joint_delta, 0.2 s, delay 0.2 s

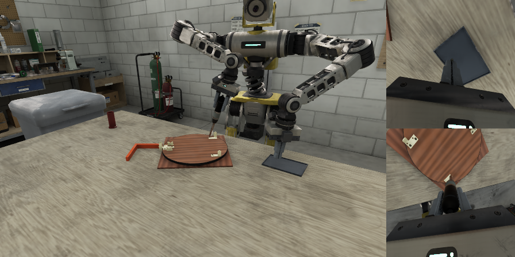R joints 105 11 -115 104 -80 83 -93, 367 -64 187, -1 -31 -95, 0 -95 31, 31. L joints 85 44 -117 93 -94 54 -98, 450 215 47, 3 -9 -100, -52 85 -9, 2. Torso joints 441. Base. Camera 1280 328 481, -80 -47 -37, -49 87 -4

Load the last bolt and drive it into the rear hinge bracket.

R497496499497498499502490 L443621557572568353570498 B500500500
